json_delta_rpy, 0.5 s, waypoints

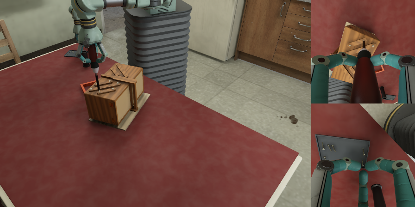R 489 -201 75, 0 0 -100, -58 81 0, 11, tips 0 -14 133, 12 7 133, -12 7 133. L 519 576 332, 0 1 -100, 99 16 1, 26, tips 0 23 132, 18 -9 132, -17 -8 132. Base. Camera 634 1547 835, -29 -74 -61, -93 37 -1

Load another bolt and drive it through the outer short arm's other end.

{"right": {"thumb": {"thumb_x": 0.0, "thumb_y": 0.0, "thumb_z": -0.1}, "index": {"index_x": 0.1, "index_y": 0.0, "index_z": -0.1}, "middle": {"middle_x": -0.1, "middle_y": 0.1, "middle_z": -0.1}}, "left": {"position": {"x": -0.1, "y": -0.9, "z": -4.2}, "grip": 0.08, "thumb": {"thumb_x": 0.0, "thumb_y": -15.7, "thumb_z": -10.8}, "index": {"index_x": -18.0, "index_y": 11.0, "index_z": -14.0}, "middle": {"middle_x": 17.0, "middle_y": 11.0, "middle_z": -13.0}}, "base": {"forward": 0.1, "left": 0.0, "turn_left": 0.0}}
